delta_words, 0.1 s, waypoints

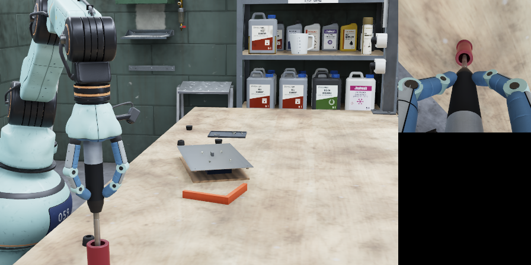R -179 294 916, -1 100 -1, 34 -1 -94, 24, tips 0 -20 146, 17 10 146, -18 11 146. Base. Camera 1244, 0 21 98, 100 1 0

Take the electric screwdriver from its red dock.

R left 1 up 27 tipaway 0 close 15t500528483i466480473m534478473 B500500500
